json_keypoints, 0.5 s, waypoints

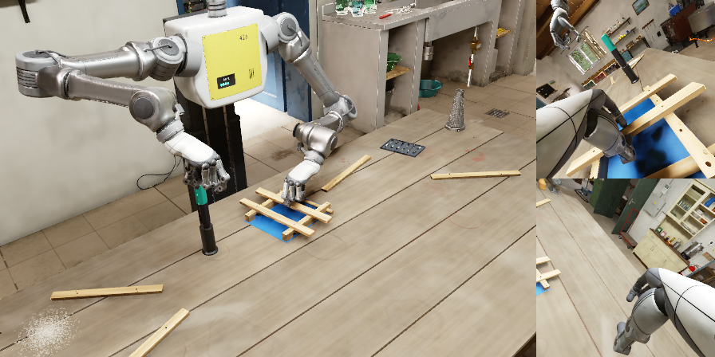R 576 -403 302, 0 0 -100, 91 42 0, 26, tips 15 22 122, 17 80 124, 7 47 80, -10 43 72. L 445 -44 33, 5 -25 -97, -21 94 -25, 7, tips 17 -36 122, 18 -69 124, 7 -49 68, -11 -47 60. Base. Camera 1450 -844 876, -71 50 -50, 61 79 -7
{"right": {"points": [576.0, -403.2, 422.4, 555.1, -412.8, 302.4, 596.6, -393.7, 302.4], "thumb": [15.0, 21.8, 122.1], "index": [16.6, 80.0, 123.7], "middle": [7.2, 47.4, 79.7], "ring": [-10.5, 43.1, 71.6]}, "left": {"points": [439.4, -13.9, 149.4, 442.4, -31.1, 29.9, 448.0, -56.5, 36.8], "thumb": [17.3, -35.8, 121.9], "index": [17.9, -69.1, 123.9], "middle": [7.2, -48.7, 67.7], "ring": [-11.1, -46.7, 60.4]}, "base": [0.0, 0.0, 0.000]}

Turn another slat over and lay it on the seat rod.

{"right": {"points": [576.2, -403.2, 422.3, 555.3, -412.9, 302.3, 596.8, -393.8, 302.3], "thumb": [14.8, 22.0, 122.1], "index": [16.9, 80.0, 123.3], "middle": [7.2, 47.3, 79.2], "ring": [-10.5, 43.1, 71.7]}, "left": {"points": [439.1, -14.0, 149.1, 443.0, -34.4, 30.5, 447.1, -53.3, 35.5], "thumb": [17.2, -36.6, 121.8], "index": [18.4, -67.6, 122.9], "middle": [7.1, -48.5, 68.5], "ring": [-11.1, -46.7, 60.3]}, "base": [-0.1, 0.0, 0.000]}
